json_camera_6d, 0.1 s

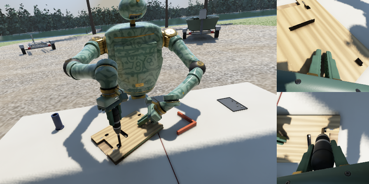R -95 115 624, 8 90 43, -56 40 -73, 35. L 9 164 804, -73 59 34, 6 -44 89, 10. Base. Camera 534, -9 -90 -44
{"right": {"position": [-0.095, 0.115, 0.624], "rotation": [0.824, 0.179, -0.537, -0.560, 0.400, -0.726], "gripper": 0.035}, "left": {"position": [0.009, 0.164, 0.804], "rotation": [-0.677, -0.677, -0.288, 0.063, -0.443, 0.894], "gripper": 0.010}, "base": [0.000, 0.000, 0.000]}

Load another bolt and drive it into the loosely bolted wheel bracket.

{"right": {"position": [-0.095, 0.119, 0.625], "rotation": [0.824, 0.177, -0.538, -0.560, 0.400, -0.725], "gripper": 0.000}, "left": {"position": [0.010, 0.167, 0.805], "rotation": [-0.682, -0.673, -0.287, 0.064, -0.445, 0.893], "gripper": 0.010}, "base": [0.000, 0.000, 0.000]}
